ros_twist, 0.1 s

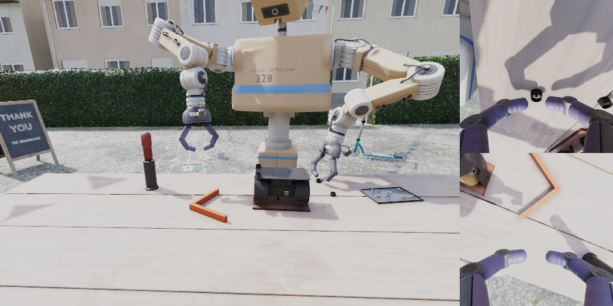R 428 -239 142, 12 7 -99, 50 -87 0, 24, tips 0 -21 130, 0 20 131. L 277 163 12, 17 -29 -94, 87 50 0, 21, tips 0 20 130, 0 -18 130. Base. Camera 1163 48 366, -93 -23 -28, -24 97 -2

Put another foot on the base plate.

right_twist: {linear: {x: 0.000, y: 0.000, z: 0.000}, angular: {x: 0.00, y: 0.00, z: 0.00}}
right_gripper: {position: 0.024}
right_thumb: {thumb_x: 0.000, thumb_y: 0.000, thumb_z: 0.000}
right_index: {index_x: 0.000, index_y: 0.000, index_z: 0.000}
left_twist: {linear: {x: 0.000, y: 0.000, z: 0.000}, angular: {x: 0.00, y: 0.00, z: 0.00}}
left_gripper: {position: 0.023}
left_thumb: {thumb_x: 0.000, thumb_y: 0.000, thumb_z: 0.000}
left_index: {index_x: 0.000, index_y: 0.000, index_z: 0.000}
cmd_vel: {linear: {x: 0.000, y: 0.000}, angular: {z: 0.00}}
